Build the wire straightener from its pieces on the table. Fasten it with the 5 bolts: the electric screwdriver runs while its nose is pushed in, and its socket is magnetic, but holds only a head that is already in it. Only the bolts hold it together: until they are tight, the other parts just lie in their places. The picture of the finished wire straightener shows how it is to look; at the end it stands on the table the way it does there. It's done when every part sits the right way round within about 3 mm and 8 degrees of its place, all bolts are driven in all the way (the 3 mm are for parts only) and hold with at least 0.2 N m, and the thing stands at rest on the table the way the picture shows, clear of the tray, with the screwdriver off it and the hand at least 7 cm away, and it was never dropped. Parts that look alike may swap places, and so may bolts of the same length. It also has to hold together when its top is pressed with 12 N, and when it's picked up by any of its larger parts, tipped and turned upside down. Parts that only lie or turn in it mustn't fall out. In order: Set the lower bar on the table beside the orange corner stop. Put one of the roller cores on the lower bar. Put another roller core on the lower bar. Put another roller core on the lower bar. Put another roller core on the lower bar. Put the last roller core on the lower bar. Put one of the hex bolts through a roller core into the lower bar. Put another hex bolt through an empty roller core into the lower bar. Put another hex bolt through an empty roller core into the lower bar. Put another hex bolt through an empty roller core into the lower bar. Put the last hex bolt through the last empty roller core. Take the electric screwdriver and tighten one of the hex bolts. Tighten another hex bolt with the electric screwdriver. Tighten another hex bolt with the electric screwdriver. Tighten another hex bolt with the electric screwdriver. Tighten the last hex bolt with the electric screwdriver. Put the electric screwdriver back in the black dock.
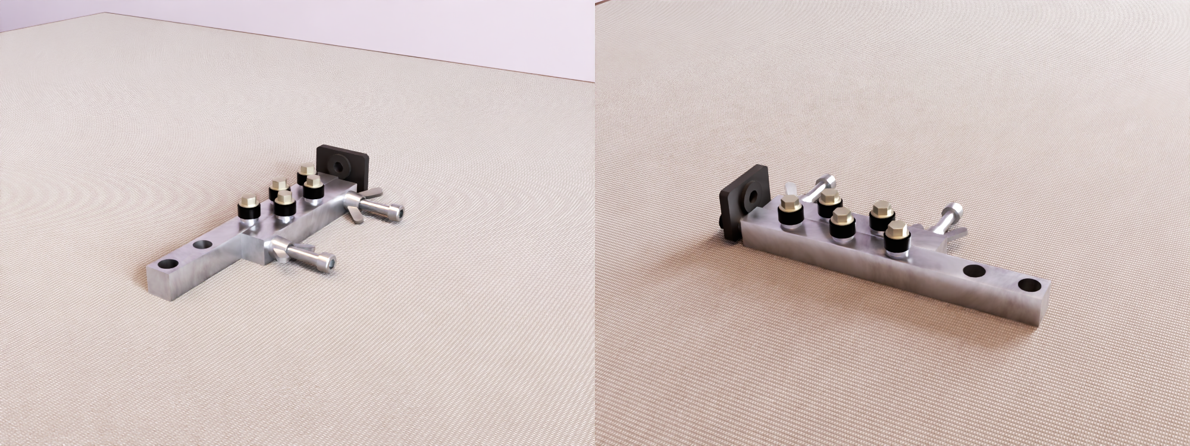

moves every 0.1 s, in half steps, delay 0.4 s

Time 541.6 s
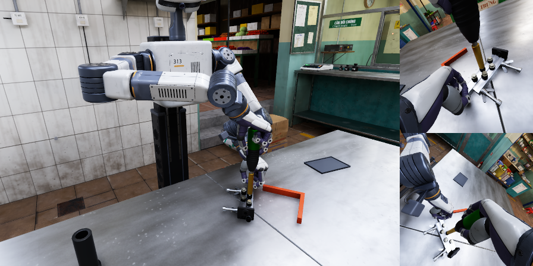C520 R537572409499600504593499536021t516531623i524565625m505570625r490543556l478541551e435521407 L541615425484596478424502565000t518456601i520449604m507455562r490457556l479459551e570586524

R502512495
R502514495
hold
hold
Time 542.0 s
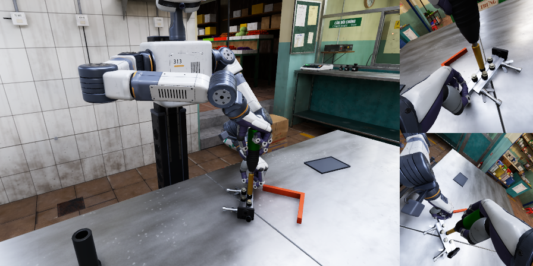C520 R537573409499600504593499536021t516531623i524565625m505570625r490543556l478541551e435521407 L541615425484596478424502565000t518456601i520449604m507455562r490457556l479459551e571586524

hold
R501512493m500481493
hold
R502514495
